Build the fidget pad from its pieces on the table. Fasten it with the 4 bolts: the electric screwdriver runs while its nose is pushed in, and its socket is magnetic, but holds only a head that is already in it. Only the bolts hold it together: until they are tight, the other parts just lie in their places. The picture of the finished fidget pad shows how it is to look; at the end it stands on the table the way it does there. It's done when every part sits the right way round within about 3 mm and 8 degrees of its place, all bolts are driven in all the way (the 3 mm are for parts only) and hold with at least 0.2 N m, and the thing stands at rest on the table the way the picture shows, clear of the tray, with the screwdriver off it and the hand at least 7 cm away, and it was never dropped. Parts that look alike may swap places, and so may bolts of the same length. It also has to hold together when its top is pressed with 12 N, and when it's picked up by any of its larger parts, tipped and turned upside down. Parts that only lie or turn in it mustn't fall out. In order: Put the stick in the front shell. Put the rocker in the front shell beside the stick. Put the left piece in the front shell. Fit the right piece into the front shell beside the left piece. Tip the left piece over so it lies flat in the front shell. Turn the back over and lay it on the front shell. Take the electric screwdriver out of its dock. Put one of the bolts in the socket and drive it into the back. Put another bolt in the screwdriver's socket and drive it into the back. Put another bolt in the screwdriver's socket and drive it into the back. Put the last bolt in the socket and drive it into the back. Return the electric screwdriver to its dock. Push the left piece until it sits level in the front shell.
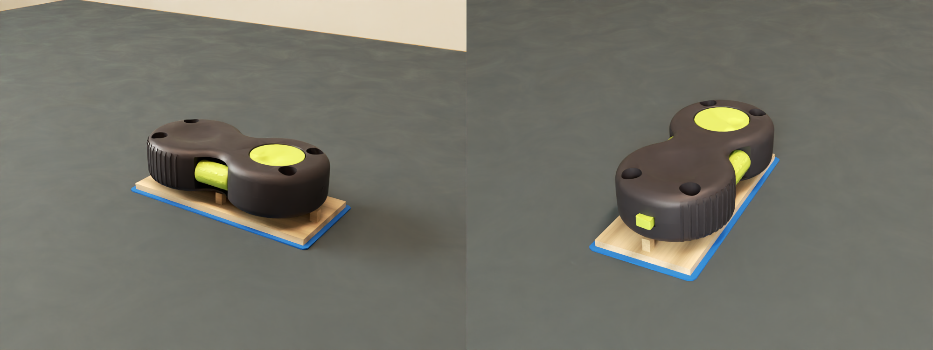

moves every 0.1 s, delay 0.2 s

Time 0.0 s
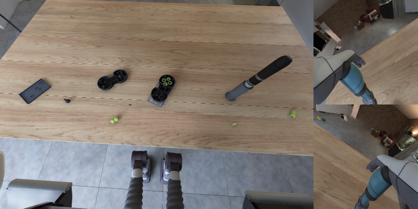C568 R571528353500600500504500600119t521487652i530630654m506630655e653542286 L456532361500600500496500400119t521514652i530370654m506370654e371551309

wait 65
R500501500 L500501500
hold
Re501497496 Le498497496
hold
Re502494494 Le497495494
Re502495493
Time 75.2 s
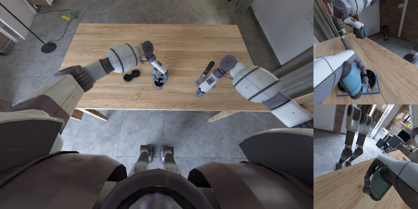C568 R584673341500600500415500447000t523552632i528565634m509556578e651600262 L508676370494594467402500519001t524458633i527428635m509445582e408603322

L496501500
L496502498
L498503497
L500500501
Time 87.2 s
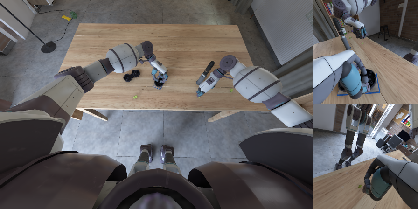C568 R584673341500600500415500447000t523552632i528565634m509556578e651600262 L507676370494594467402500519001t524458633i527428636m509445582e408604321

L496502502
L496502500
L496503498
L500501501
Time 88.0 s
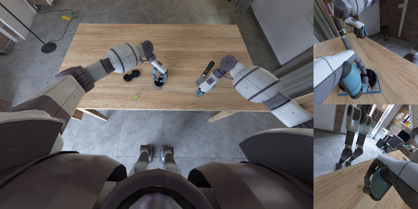C568 R584673341500600500415500447000t523552632i528565634m509556578e651600262 L507676371494594467402500519001t525458633i527428636m509445582e408604321

Li501506497m500499498
Lt501495498m500499497
Lt500495498
hold
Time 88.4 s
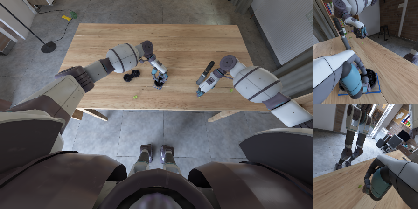C568 R584673341500600500415500447000t523552632i528565634m509556578e651600262 L507676371494594467402500519001t525458633i527428636m509444581e408604321

hold
hold
hold
hold
hold
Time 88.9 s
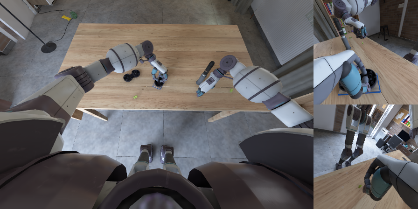C568 R584673341500600500415500447000t523552632i528565634m509556578e651600262 L507676371494594467402500519001t524458633i527428636m509444579e408604321

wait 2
L499500500
L499499500
L498499499
L497500499t501495498
L498501497
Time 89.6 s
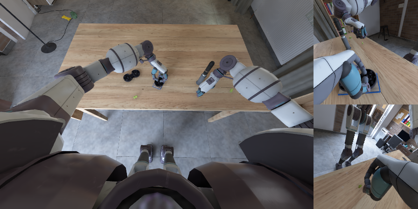C568 R584673341500600500415500447000t523552632i528565634m509556578e651600262 L507676371494594467402500519001t524458633i527428636m509444579e408604321

L499502497
L501502497
L502503498
L503503500
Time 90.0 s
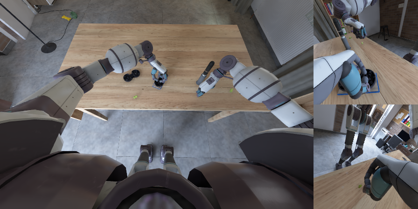C568 R584673341500600500415500447000t523552632i528565634m509556578e651600262 L506676370494594467402500519001t524457633i527428636m509444579e407604321

L502502502
L501500504
L499500503
L497501502
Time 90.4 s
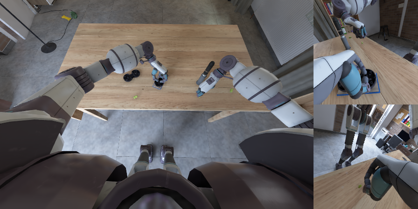C568 R584673341500600500415500447000t523552632i528565634m509556578e651600262 L507677370494594467402500519001t524458633i527428636m509444579e408604321

L496501500
L497501498
L498502497
hold
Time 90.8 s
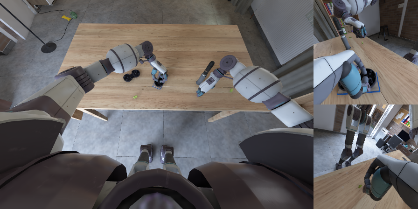C568 R584673341500600500415500447000t523552632i528565634m509556578e651600262 L507677371494594467402500519001t524457633i527428636m509444579e408604321

L500502498
L501502499
L501503499
L500504500
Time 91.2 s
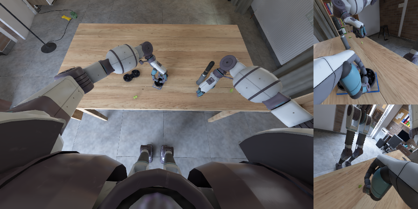C568 R584673341500600500415500447000t523552632i528565634m509556578e651600262 L507678370494594467402500519001t524457633i527428636m509444579e408605320

L500504501
L500504501
L500500500
hold
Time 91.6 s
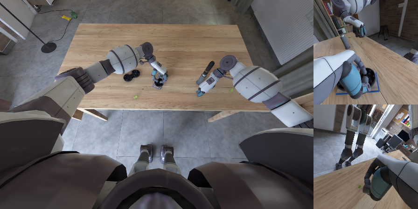C568 R584673341500600500415500447000t523552632i528565634m509556578e651600262 L507679370494594467402500519001t525458633i527428636m509444579e408605321

hold
hold
hold
hold
hold
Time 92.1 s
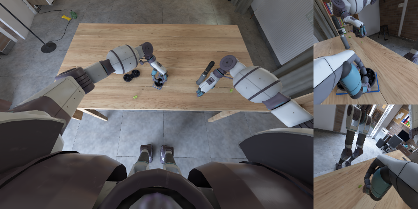C568 R584673341500600500415500447000t523552632i528565634m509556578e651600262 L507678370494594467402500519001t525458633i527428636m509444579e408605320

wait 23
Lt501496498
hold
hold
hold
hold
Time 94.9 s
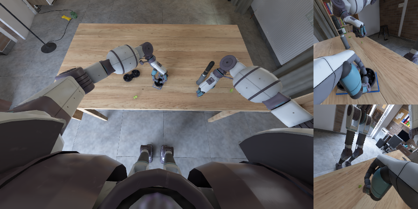C568 R584673341500600500415500447000t523552632i528565634m509556578e651600262 L507678370494594467402500519001t525458633i527428636m509444579e408605320

hold
hold
hold
hold
hold
hold
hold
hold
hold
Lt501495499
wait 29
Li501507496
hold
hold
